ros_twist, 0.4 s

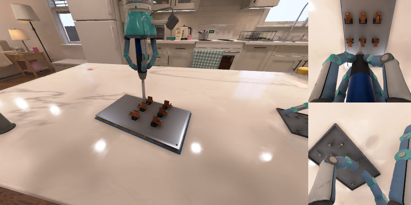R 436 -504 32, 0 -1 -100, -93 36 0, 12, tips 0 -12 111, 93 0 111, 0 13 111, -96 0 108. L 491 72 177, 0 0 -100, -91 -41 0, 23, tips 0 19 122, 18 0 122, 0 -18 121, -19 0 122. Base. Camera 166 7 262, 83 7 -56, 8 -100 0

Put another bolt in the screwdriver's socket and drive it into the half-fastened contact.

right_twist: {linear: {x: -0.002, y: -0.001, z: -0.059}, angular: {x: 0.00, y: 0.01, z: 0.20}}
right_gripper: {position: 0.012}
right_thumb: {thumb_x: 0.000, thumb_y: 0.000, thumb_z: 0.000}
right_index: {index_x: 0.000, index_y: 0.000, index_z: 0.000}
right_middle: {middle_x: 0.000, middle_y: 0.000, middle_z: 0.000}
right_ring: {ring_x: 0.000, ring_y: 0.000, ring_z: 0.000}
left_twist: {linear: {x: 0.000, y: -0.001, z: -0.017}, angular: {x: 0.00, y: 0.00, z: 0.00}}
left_gripper: {position: 0.008}
left_thumb: {thumb_x: 0.000, thumb_y: 0.000, thumb_z: 0.000}
left_index: {index_x: 0.000, index_y: 0.000, index_z: 0.000}
left_middle: {middle_x: 0.000, middle_y: 0.000, middle_z: 0.000}
left_ring: {ring_x: 0.000, ring_y: 0.000, ring_z: -0.002}
cmd_vel: {linear: {x: 0.000, y: 0.000}, angular: {z: 0.000}}
